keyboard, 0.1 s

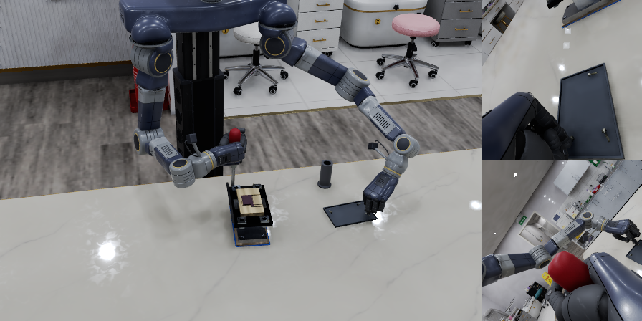R 17 901 1454, 29 -8 95, 95 -8 -29, 0, tips 35 62 103, 20 36 71, 6 36 68, -9 32 63, -22 31 60. L 439 1128 1362, 0 100 0, 74 0 67, 0, tips 21 -44 81, 18 -48 125, 6 -43 74, -10 -40 66, -22 -38 59. Base. Camera 1149, 1 57 82, 100 -2 0

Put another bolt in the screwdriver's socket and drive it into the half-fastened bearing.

L> a2 s1
